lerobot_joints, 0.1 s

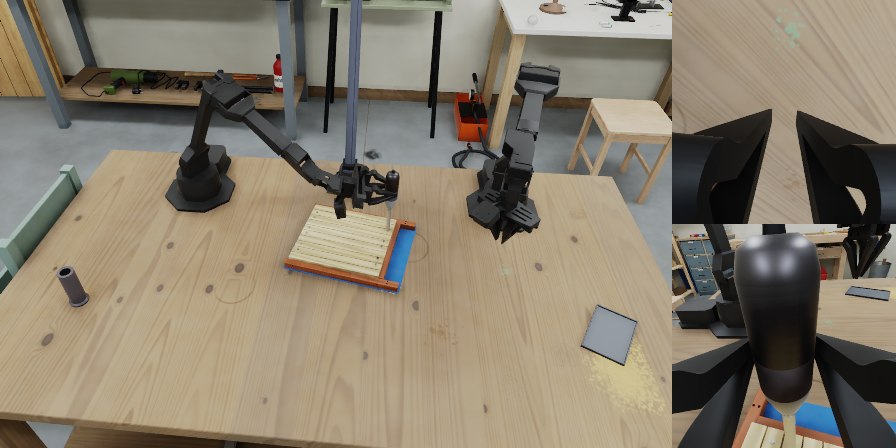R joints 66 25 96 118 32 51, 224 127 173, -8 97 -22, 100 8 0, 36. L joints 15 -8 113 0 74 148, 359 392 152, 2 0 -100, 72 69 1, 17. Camera 1300 84 1005, -74 -7 -66, -10 100 0
{"right_j1.pos": 65.6, "right_j2.pos": 25.2, "right_j3.pos": 96.0, "right_j4.pos": 117.6, "right_j5.pos": 32.5, "right_j6.pos": 51.0, "right_grip.pos": 55, "left_j1.pos": 14.6, "left_j2.pos": -8.3, "left_j3.pos": 113.4, "left_j4.pos": -0.1, "left_j5.pos": 73.9, "left_j6.pos": 148.3, "left_grip.pos": 25}

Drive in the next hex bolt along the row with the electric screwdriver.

{"right_j1.pos": 65.6, "right_j2.pos": 25.2, "right_j3.pos": 96.0, "right_j4.pos": 117.6, "right_j5.pos": 32.5, "right_j6.pos": 51.0, "right_grip.pos": 48, "left_j1.pos": 14.6, "left_j2.pos": -8.3, "left_j3.pos": 113.4, "left_j4.pos": -0.1, "left_j5.pos": 73.9, "left_j6.pos": 148.3, "left_grip.pos": 25}
